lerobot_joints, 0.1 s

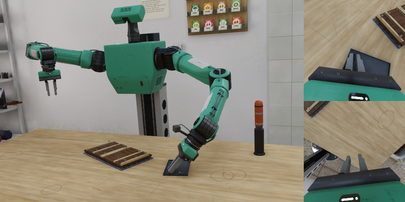R joints 119 61 -111 120 -76 87 12, 481 -292 272, -1 0 -100, 70 -71 -1, 24. L joints 66 55 -84 55 131 -59 -85, 706 467 19, 29 -60 -75, -90 -43 0, 9. Torso joints 600. Base. Camera 1797 937 528, -88 -43 -19, -42 90 -8
{"right_j1.pos": 119.0, "right_j2.pos": 60.9, "right_j3.pos": -111.1, "right_j4.pos": 120.3, "right_j5.pos": -75.6, "right_j6.pos": 87.2, "right_j7.pos": 11.9, "right_grip.pos": 22, "left_j1.pos": 65.8, "left_j2.pos": 55.3, "left_j3.pos": -84.1, "left_j4.pos": 54.9, "left_j5.pos": 131.2, "left_j6.pos": -58.9, "left_j7.pos": -84.6, "left_grip.pos": 9, "t1.pos": 599.7, "forward.pos": 0.0, "left.pos": 0.0, "turn_left.pos": 0.0}

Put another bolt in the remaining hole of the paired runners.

{"right_j1.pos": 119.0, "right_j2.pos": 60.9, "right_j3.pos": -111.1, "right_j4.pos": 120.3, "right_j5.pos": -75.6, "right_j6.pos": 87.2, "right_j7.pos": 11.9, "right_grip.pos": 22, "left_j1.pos": 65.8, "left_j2.pos": 55.2, "left_j3.pos": -84.1, "left_j4.pos": 54.8, "left_j5.pos": 131.2, "left_j6.pos": -59.0, "left_j7.pos": -84.6, "left_grip.pos": 0, "t1.pos": 599.7, "forward.pos": 0.0, "left.pos": 0.0, "turn_left.pos": 0.0}
